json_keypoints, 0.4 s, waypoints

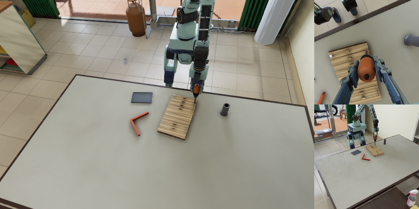R 429 127 160, 0 1 -100, 13 99 1, 37. Base. Camera 1201 130 1025, -57 -20 -80, -23 97 -8
{"arm": {"points": [429.0, 125.1, 280.0, 425.6, 98.4, 159.7, 433.2, 154.7, 160.4]}, "base": [0.0, 0.0, 0.000]}

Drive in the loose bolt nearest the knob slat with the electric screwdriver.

{"arm": {"points": [428.8, 125.0, 278.2, 426.2, 104.0, 157.7, 432.5, 150.7, 158.7]}}
